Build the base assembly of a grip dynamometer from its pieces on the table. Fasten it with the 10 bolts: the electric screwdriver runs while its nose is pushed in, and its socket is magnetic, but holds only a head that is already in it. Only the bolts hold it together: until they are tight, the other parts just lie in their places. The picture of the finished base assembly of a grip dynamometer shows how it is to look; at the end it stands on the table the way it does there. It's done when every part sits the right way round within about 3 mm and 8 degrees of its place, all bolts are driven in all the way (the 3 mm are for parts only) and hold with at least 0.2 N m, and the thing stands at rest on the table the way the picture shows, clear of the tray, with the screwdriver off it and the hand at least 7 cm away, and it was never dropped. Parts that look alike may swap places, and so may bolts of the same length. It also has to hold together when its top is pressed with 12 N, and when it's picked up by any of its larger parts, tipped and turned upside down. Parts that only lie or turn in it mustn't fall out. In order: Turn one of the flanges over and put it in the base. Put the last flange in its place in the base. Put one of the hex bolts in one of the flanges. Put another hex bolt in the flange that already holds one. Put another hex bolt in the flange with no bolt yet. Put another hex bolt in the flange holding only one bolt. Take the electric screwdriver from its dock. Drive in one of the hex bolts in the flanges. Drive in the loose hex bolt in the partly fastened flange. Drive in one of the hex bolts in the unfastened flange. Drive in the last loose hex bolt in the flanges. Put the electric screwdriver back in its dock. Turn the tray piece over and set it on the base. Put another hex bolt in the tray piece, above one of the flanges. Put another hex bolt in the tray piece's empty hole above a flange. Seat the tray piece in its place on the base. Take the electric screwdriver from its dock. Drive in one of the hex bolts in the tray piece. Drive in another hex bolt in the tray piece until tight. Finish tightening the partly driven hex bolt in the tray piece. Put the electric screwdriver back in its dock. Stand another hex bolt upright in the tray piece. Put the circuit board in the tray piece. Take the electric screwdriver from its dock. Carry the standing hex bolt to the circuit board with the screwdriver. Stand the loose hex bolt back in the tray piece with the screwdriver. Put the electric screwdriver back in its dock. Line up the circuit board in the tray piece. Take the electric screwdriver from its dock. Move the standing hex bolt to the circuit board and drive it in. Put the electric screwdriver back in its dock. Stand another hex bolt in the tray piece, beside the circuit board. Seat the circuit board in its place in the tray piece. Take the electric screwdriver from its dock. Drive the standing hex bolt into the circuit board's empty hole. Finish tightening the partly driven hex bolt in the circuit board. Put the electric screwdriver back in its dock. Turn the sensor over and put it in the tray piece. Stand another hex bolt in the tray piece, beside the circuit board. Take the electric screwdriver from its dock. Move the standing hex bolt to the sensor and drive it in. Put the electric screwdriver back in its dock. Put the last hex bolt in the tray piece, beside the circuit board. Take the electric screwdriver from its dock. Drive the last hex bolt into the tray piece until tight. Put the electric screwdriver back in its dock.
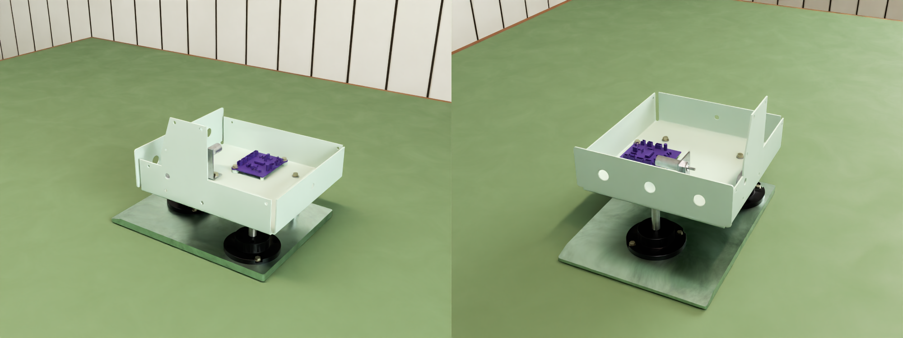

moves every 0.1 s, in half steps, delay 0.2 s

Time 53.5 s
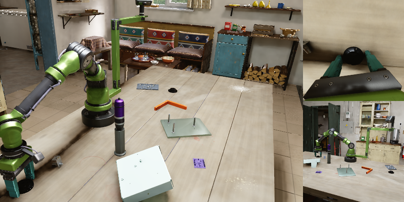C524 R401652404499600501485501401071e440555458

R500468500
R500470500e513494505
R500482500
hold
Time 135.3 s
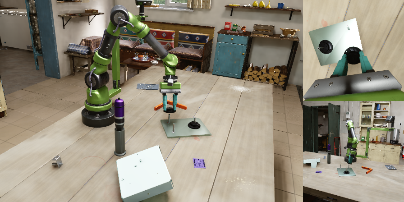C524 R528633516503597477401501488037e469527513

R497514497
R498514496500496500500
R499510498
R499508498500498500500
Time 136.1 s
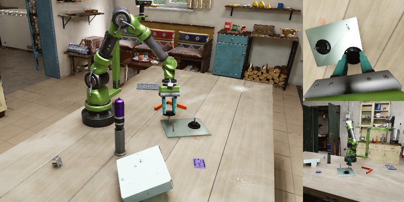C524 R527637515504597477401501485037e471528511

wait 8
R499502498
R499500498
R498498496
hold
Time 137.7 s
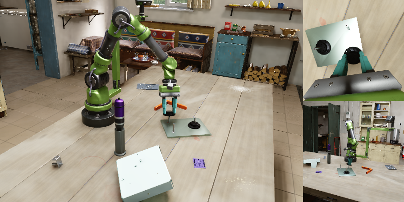C524 R527637515504597477401501485037e471528511

R498502496512502502500
R498502496519502503500
R498502496521500504500
R499502498519500503500
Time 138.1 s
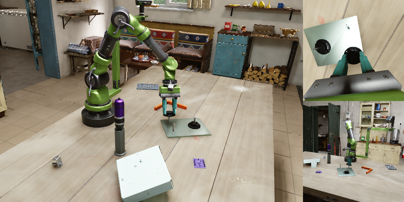C524 R527637515504599486401501485037e470528508

R499502498517500504500
R497500499514500503500
R497500499510500502500
hold
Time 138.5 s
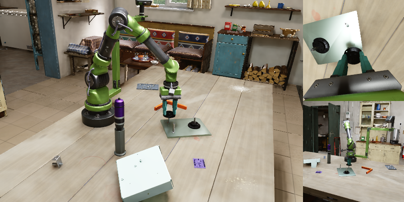C524 R527638515502600499401502485037e469529503

hold
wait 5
R498506501
R499524503
R499538503
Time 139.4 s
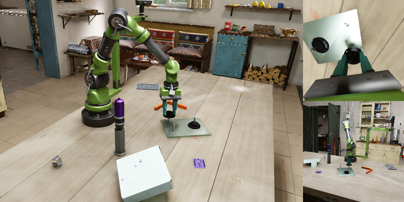C524 R527638515501600501401502485037e470529502

R499538503
R499532503
R499522503
R499512503
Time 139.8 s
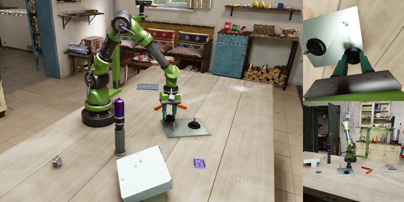C524 R527646515501600500401501485037e475532501

R499508503
R499506503
hold
hold
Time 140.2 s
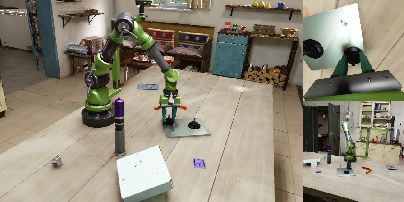C524 R527648515501600500401501485037e476533500

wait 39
R499502503502500499500
R499504503502496499500
R499504503501494502500
R498502501501494502500
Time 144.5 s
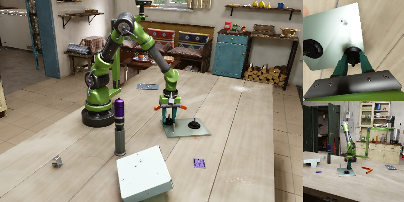C524 R527648515502600501401502483037e476533500

hold
R500500500500496500500
R500500500500494500500
R500500500500494500500
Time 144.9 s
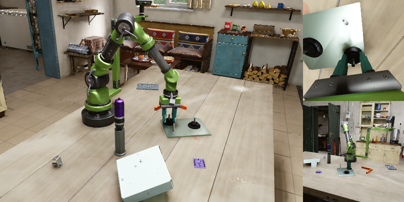C524 R527648515501600501402501481037e476533500

hold
R498500501500500500500
R498500501500504500500
R499500503500506500500
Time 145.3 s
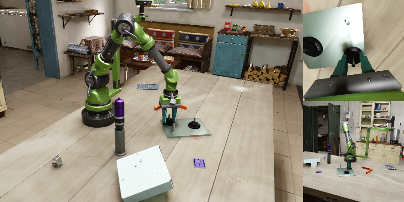C524 R527648515501600501402501478037e476533499

hold
hold
hold
hold
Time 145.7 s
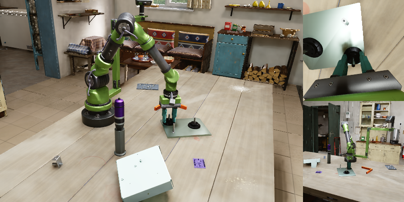C524 R527648515501600501402501481037e476533500

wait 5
R498502501502502499500
R500504500502504499500
hold
R498504501
R498504501500500500500
R498504501500498500500
R498504501500496500500
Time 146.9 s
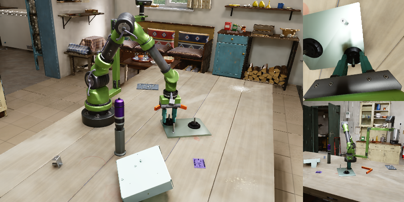C524 R527648515501600501402502482037e476533500

R498504501500496500500
hold
R498504501501502502500
hold
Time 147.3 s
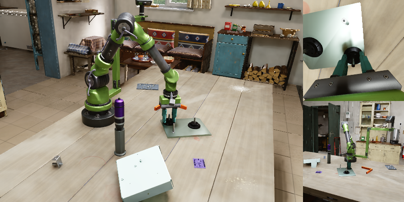C524 R527648515501600501402502480037e476533500

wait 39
R498502501
R498500501500500500514
R498498501500500500511
hold
hold
hold
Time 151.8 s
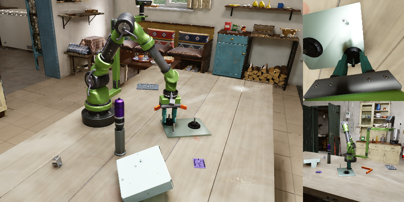C524 R527648515501600501402501481037e476533500

hold
hold
R500488500
R500474500
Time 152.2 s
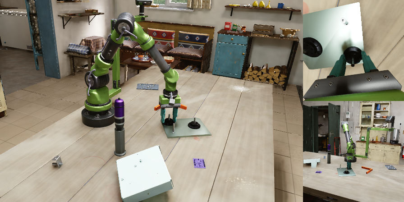C524 R527648515501600501402501481048e476533500

R500464500
R500460500
R500462500
R500470500
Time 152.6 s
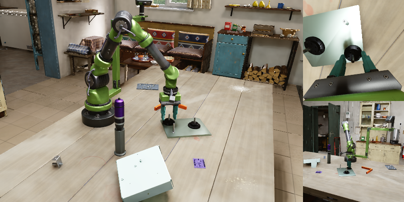C524 R527641515501600501402501481048e471530501

R498482501
hold
hold
hold
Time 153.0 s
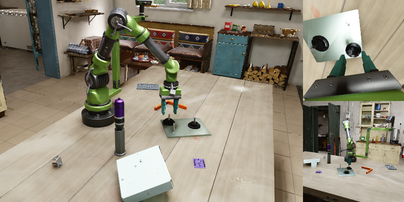C524 R527637515501600501402501481048e468529503

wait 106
R500500500500500500504
R502492504500504500500
R503478512500510500507
R505480533500524500500
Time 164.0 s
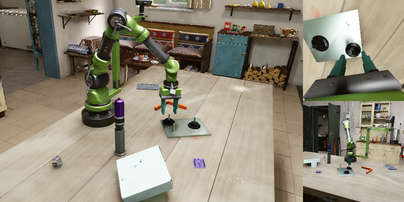C524 R527636515501600501402501482052e468528503

R507494556500542500506
R507506571500556500500
R508508579500562500506
R508508584501564502500
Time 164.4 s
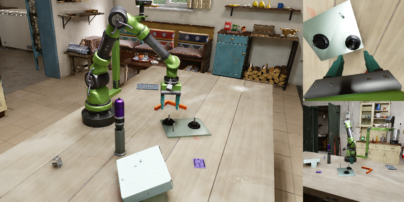C524 R528634525501600500400501509061e470528508

R507510586501566502506
R504510585500566500500
R500508585500564500505
R494508587500564500500
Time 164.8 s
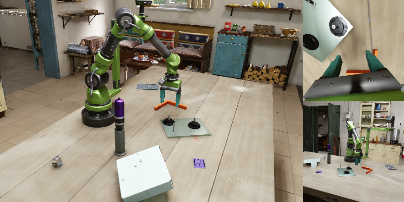C524 R530636546501600500419500559078e476530516

R491512589500566500505
R489512590500566500500
R487510591500566500505
R485508591502566499500
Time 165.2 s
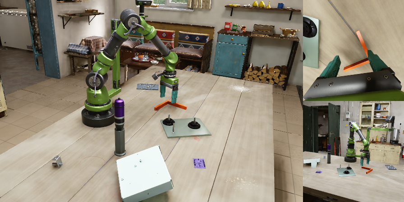C524 R528638562500600500450500587083e480532526

R485510591502564499503
R481510591503564503500
R477508593507564506500
R473506593509564507500
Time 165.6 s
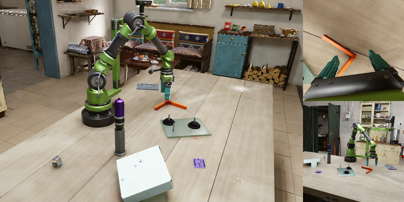C524 R524640582500600501495499600091e483535537

R468508592513562510503
R467510590514562513500
R466508587516560517500
R464506583518558521500
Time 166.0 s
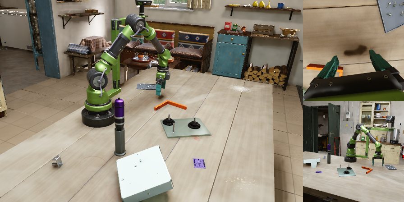C524 R518642601495599510541493591094e484538546

R460508583519556524500
R461508580520552526500
R464506572517546525500
R473504558511538521500e515516509
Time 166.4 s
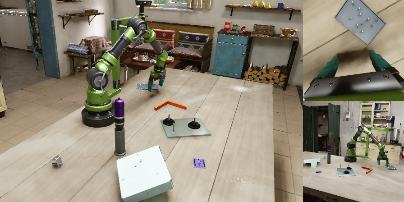C524 R510644619485595527575493566094e486542551

R480502544509526516500
R487502525506514508500
R496500511503506503500
R498500501
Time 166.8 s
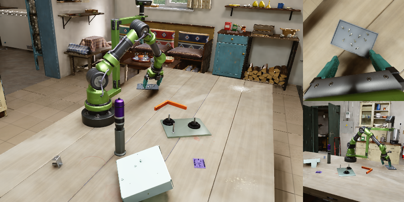C524 R505645628481591537588499548094e488545552

hold
R500500500
hold
hold
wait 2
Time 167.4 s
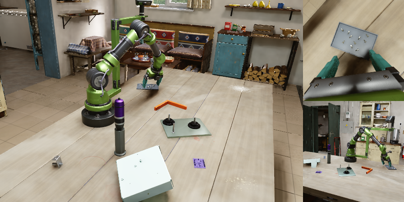C524 R505645629481591538588499548094e488545552

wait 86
R499494498501498502495
R499480498502496504500
R492478508507490510474
R477488527514480518500
R462498543522470525464
R454500550528466529500
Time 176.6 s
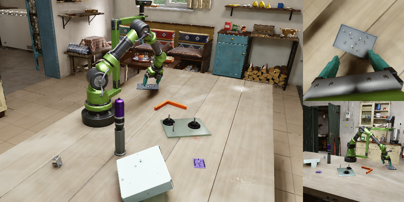C524 R503641631471587540584502555068e491547551

R452498551531468530478
R452496551533470531500
R455494548534472529500
R461494541532478523500
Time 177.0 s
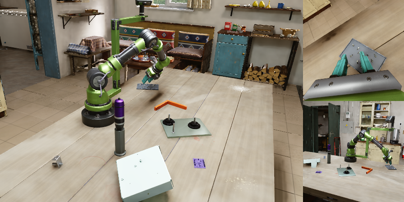C524 R493641642444568547567505574032e502562552

R473500529525486518500
R485512515513492510500
R494516507506496504500
hold
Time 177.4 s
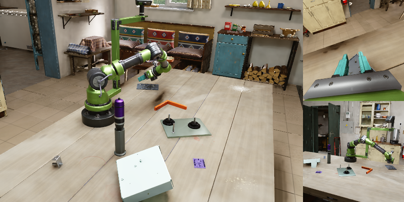C524 R487641648430551549557500582032e507575554

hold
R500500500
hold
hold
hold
